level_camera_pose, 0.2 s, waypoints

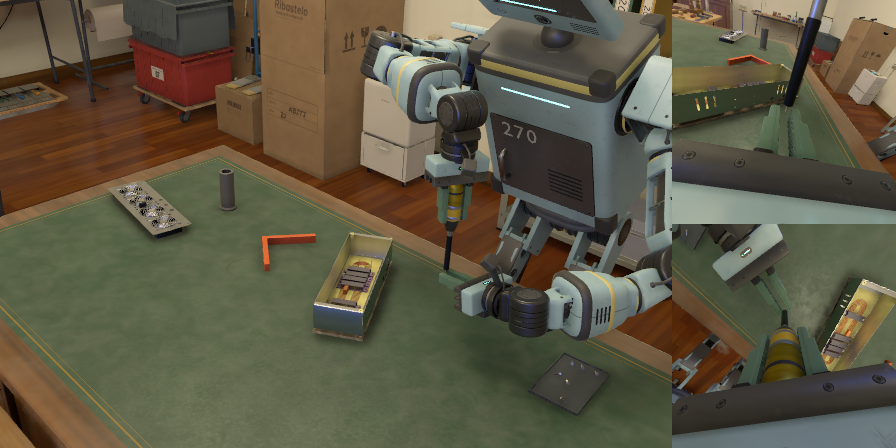R 239 662 1252, 1 100 -3, -95 0 -30, 32. L 244 802 1244, -56 17 81, 82 0 57, 12. Base. Camera 918, 1 48 88, 100 -2 0
R560666563501600497405500470032 L561700561444517581582500557012 B500500500

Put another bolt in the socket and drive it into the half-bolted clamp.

R560663563501600497404500470000
